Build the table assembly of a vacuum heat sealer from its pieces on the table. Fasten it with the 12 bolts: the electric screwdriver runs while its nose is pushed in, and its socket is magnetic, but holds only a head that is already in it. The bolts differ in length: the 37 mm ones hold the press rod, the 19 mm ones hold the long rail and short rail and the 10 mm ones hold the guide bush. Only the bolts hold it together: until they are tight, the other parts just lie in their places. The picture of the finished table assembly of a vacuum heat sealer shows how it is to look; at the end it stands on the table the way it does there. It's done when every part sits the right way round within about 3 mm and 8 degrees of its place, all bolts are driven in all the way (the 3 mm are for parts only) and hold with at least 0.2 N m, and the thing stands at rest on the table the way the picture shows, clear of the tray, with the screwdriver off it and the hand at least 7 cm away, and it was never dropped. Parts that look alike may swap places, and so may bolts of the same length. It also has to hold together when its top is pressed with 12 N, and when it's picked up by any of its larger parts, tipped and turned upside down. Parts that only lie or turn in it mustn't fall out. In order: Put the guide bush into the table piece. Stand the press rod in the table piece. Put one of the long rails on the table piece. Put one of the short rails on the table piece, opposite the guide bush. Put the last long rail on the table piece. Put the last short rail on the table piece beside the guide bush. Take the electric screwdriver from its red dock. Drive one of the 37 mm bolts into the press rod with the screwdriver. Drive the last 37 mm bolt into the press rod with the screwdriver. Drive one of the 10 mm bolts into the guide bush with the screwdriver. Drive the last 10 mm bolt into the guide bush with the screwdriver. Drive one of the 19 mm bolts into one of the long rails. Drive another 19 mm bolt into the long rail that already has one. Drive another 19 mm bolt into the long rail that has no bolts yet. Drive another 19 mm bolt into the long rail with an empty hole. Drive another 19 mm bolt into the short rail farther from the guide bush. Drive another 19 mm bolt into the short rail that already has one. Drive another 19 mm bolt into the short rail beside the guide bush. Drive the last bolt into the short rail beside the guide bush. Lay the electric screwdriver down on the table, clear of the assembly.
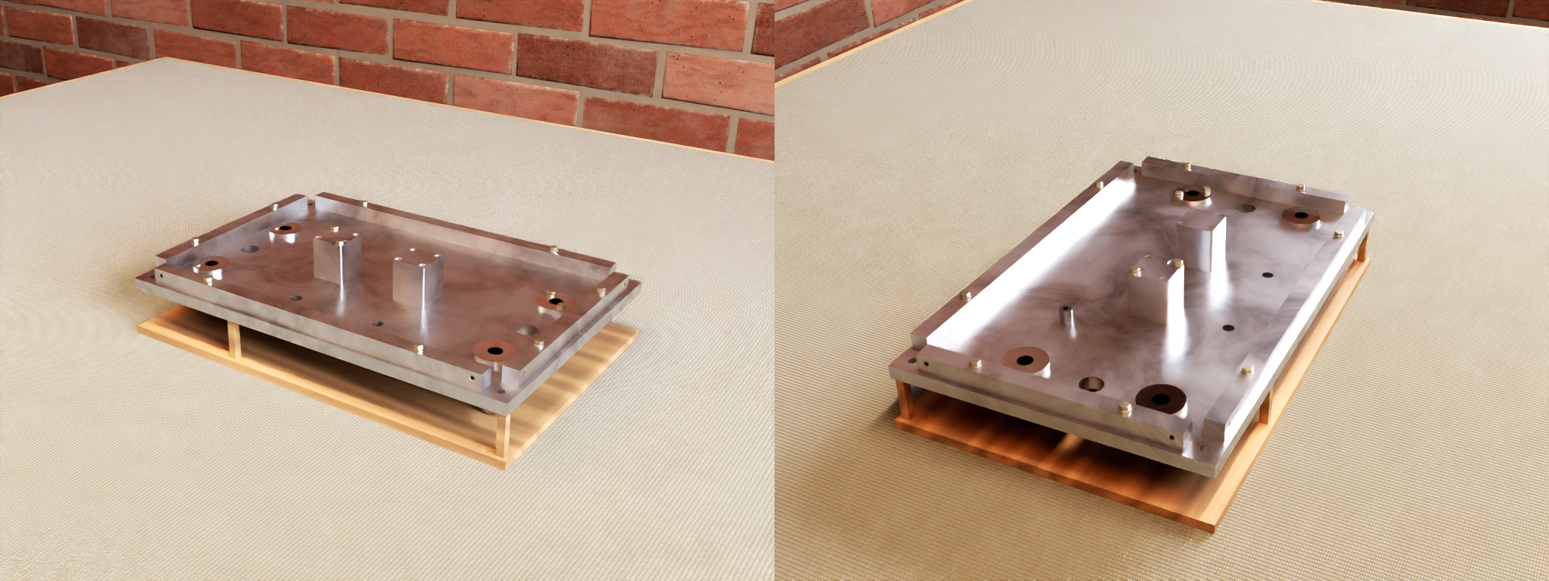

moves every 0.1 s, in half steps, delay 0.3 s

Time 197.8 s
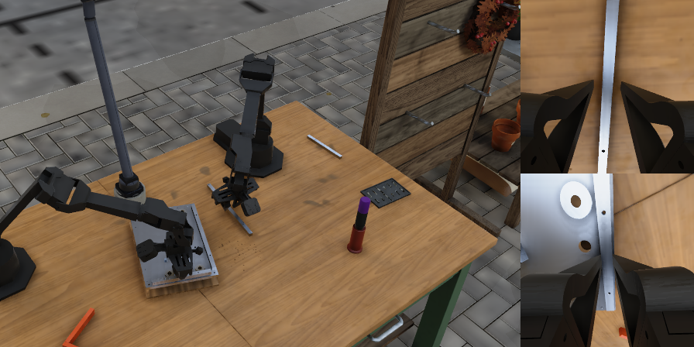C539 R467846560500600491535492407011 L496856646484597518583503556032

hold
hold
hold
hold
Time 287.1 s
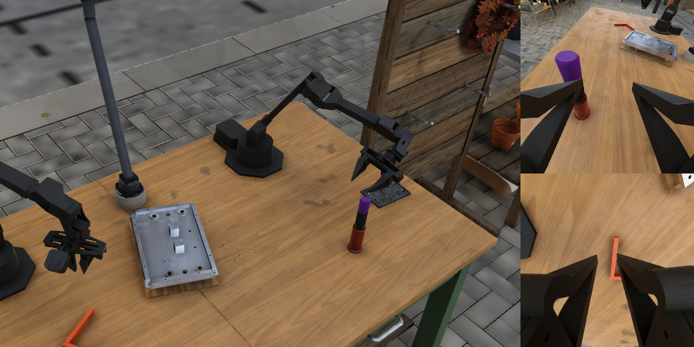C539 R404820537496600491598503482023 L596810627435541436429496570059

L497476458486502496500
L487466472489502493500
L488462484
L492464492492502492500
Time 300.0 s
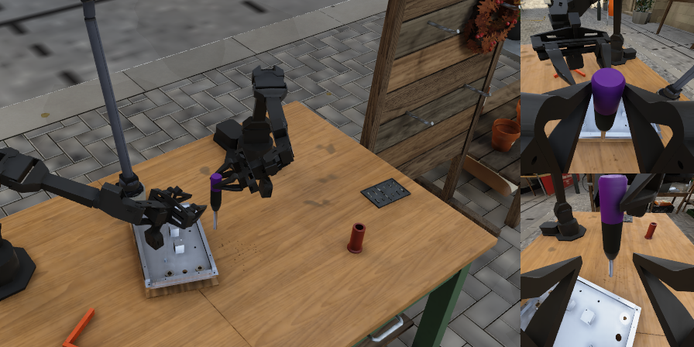C539 R477800589561544566576492435060 L484784591410533471469501595031

hold
hold
hold
hold
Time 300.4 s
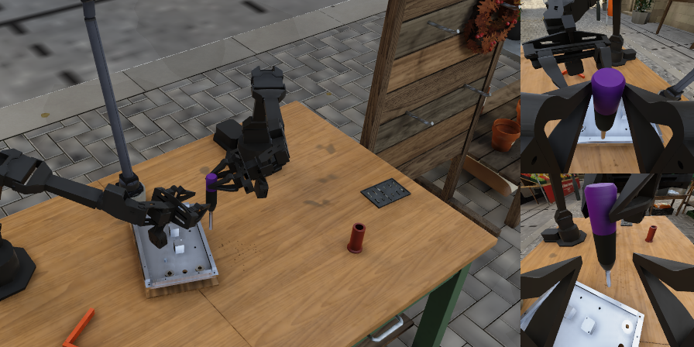C539 R478799590562541567575494434060 L482784590410533471469501595031

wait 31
R506474508
R514478518
R523484529502500492500
R534490542
R539492548
R537490545
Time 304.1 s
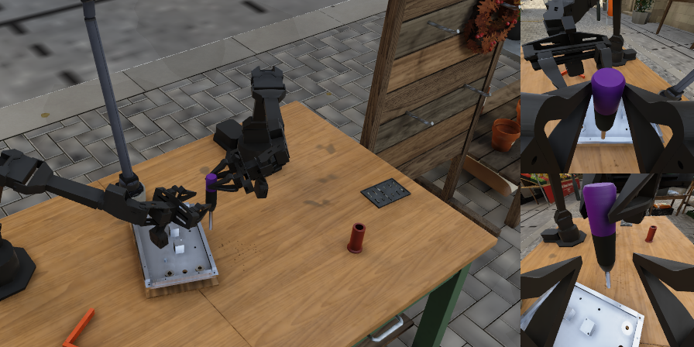C539 R479799590562541567575494434060 L482784590410533471469501595031

R531484540
R522480527
R515476514502500494460
R509474506502500494460
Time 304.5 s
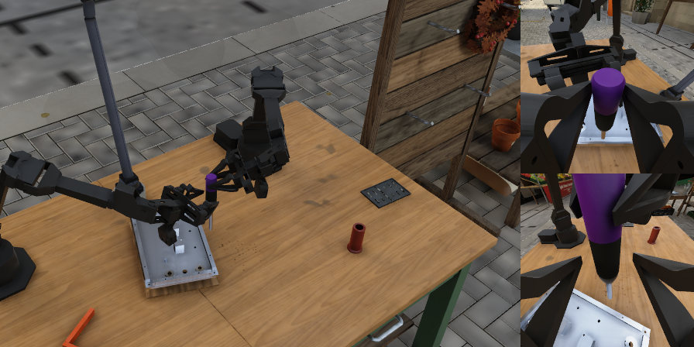C539 R484802597562541567575494435060 L482784590410533471469501595031

R505472504502500494460
R503472503502500494460
R503472503502500494461
hold
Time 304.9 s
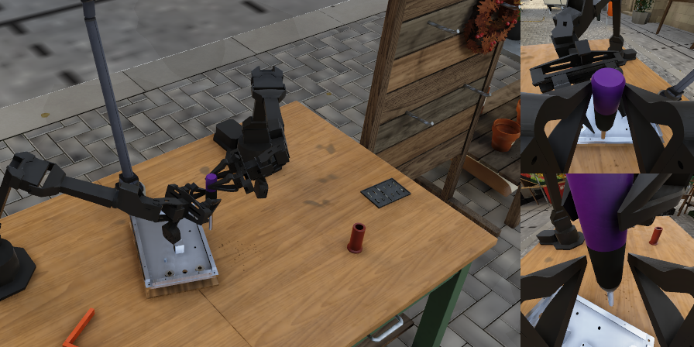C539 R486803599562540567575494435044 L482784590410533471469501595031

hold
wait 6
L494468500495500505529
R505468505 L494470500
R505462505504500493500 L494476500496500501500
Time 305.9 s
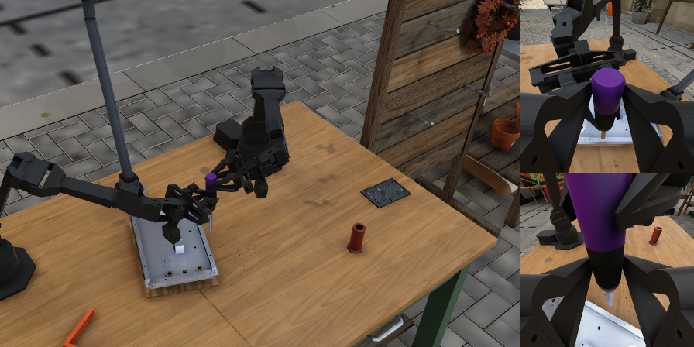C539 R486803599562540567575494435031 L482784590410533471469501595031

R505456505
L495480503
L507472506494500500500
L524462511492500500500
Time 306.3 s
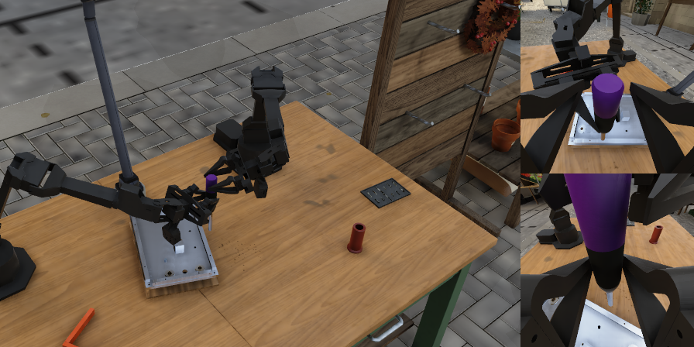C539 R486804599562541567575494434031 L481783590410532470469500595058

R505458505 L541450517
L554440521490498499500
L556434522488498499500
L548436521
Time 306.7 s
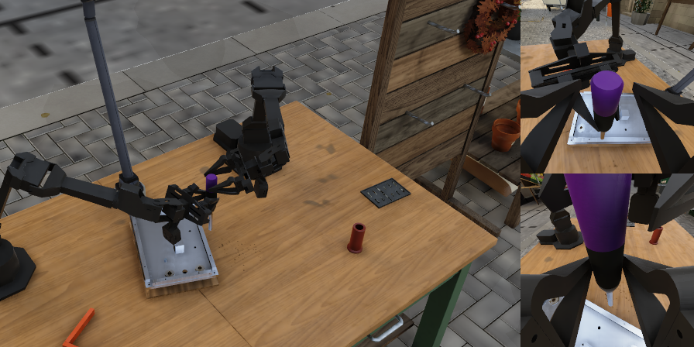C539 R486803599562541567575494435031 L482783591410533471470500595060

L534442520
L522448517
hold
L506456510
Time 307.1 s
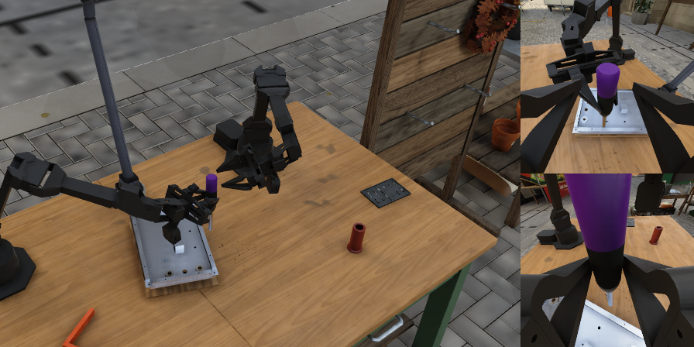C539 R486803599562541567575494435031 L491780593410533471469501595060

hold
hold
hold
hold
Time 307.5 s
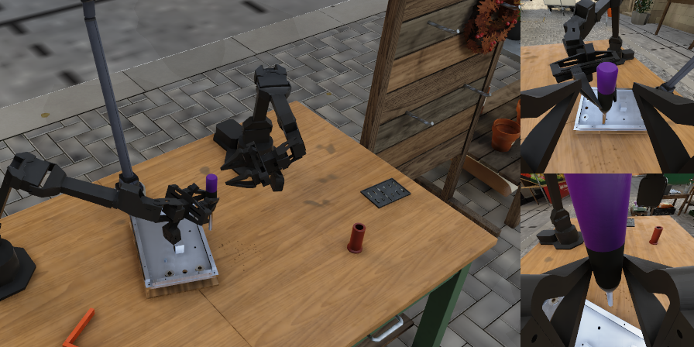C539 R486803599562541567575494435031 L492779593410532471469501595060

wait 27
L506466510492498498460
L521478520495494495460
L542492534499488489460
L567508551504482485464
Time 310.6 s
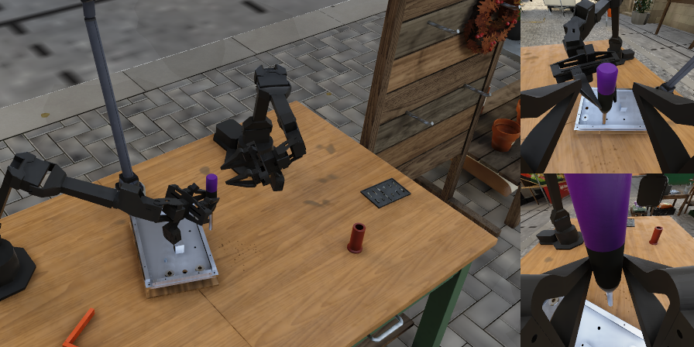C539 R486803599562541568575494435031 L492778593410532471469501595060

L585520561505478481500
L593526569508474479500
L596528572510472478500
L601530571512470478500
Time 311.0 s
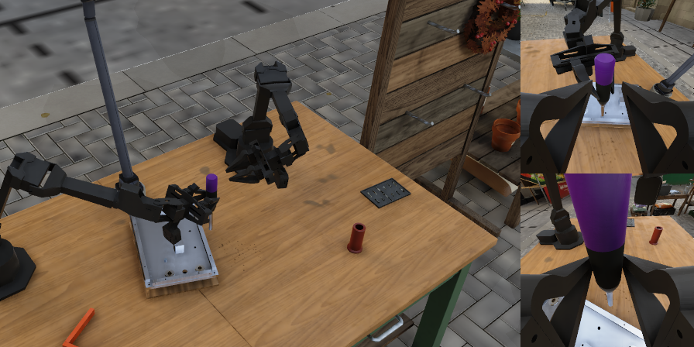C539 R486803599562541568575494435031 L499782598414538467464499593025

L603534570515468477500
L607538573517464478500
L606540575517460478500
L606540577516460479500
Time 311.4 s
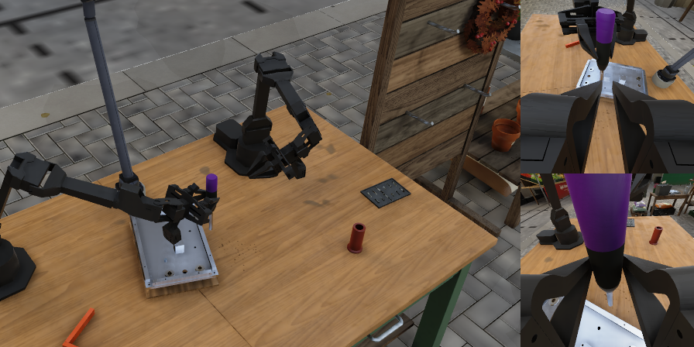C539 R486803599562541568575494435031 L512788607422549460453496588012

L606538575518458480500
L606538575519458482500
L605538572519456482500
L603536572519456482500
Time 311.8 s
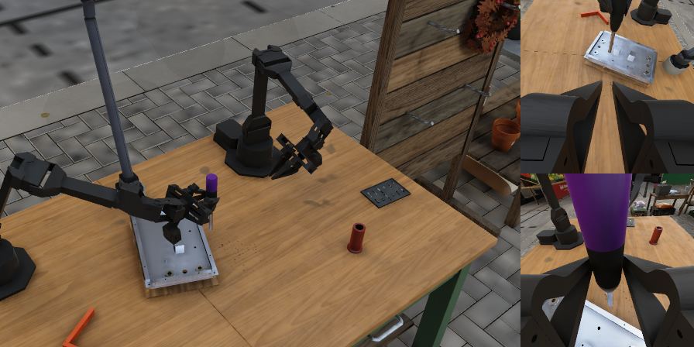C539 R486803599562541568575494435031 L528797617437562453436493577012

L603532570519456484500
L602530567519456484500
L598532566518456486500
L596536568518456486500
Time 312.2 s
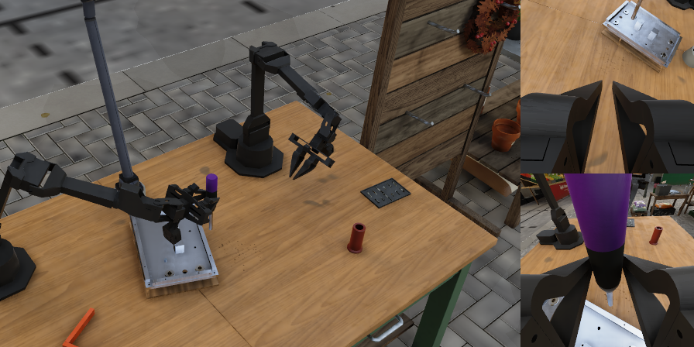C539 R486803599562541568575494435031 L545806629453572449420490559012

L593538569520456489500
L596540568522454489500
L598540566521454491500
L597540562521454491500
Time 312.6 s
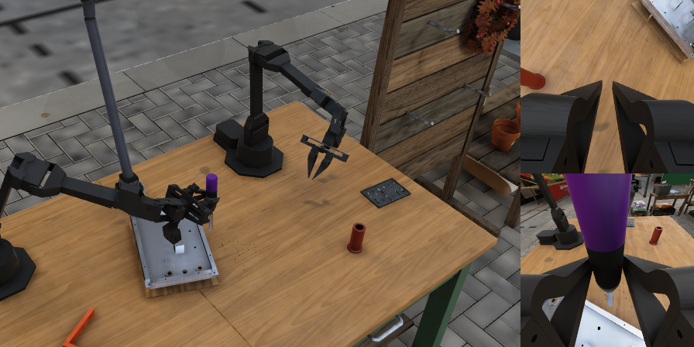C539 R486803599562541568575494435031 L560813639470581450408490538012

L598540558523456492500
L601536557523456492500
L605532556523456492500
L609528557521456491500
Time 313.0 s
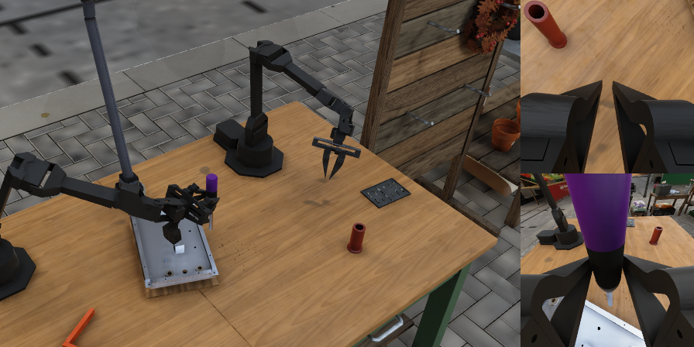C539 R486803599562541568575494435031 L577821650487589455401491510012

L610528561521456493500
L611532566522458494500
L614534567524458496500
L616536569524458496500
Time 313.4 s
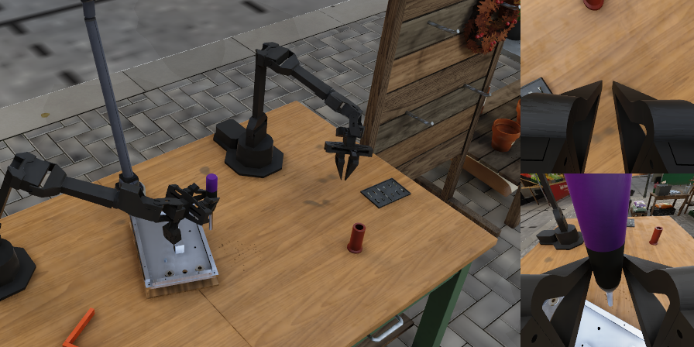C539 R486803599562541568575494435031 L589828658497594465401492489012

L614536569523460498500
L606538566523462498500
L599540562521466498500
L585542552519472499500
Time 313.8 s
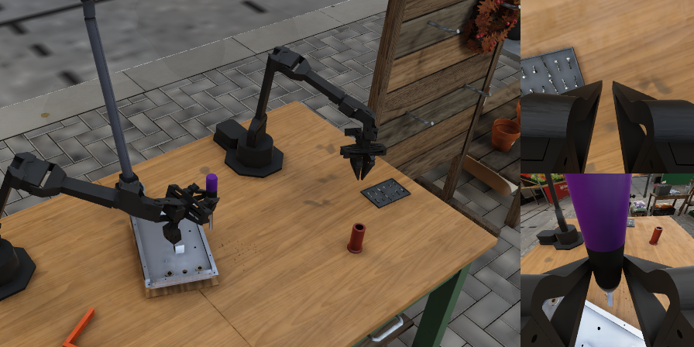C539 R486803599562541568575494435031 L605835669503598478406495466012

L573542543515478498500
L557536532509484496500
L542528522505490495500
L525520513503494497500
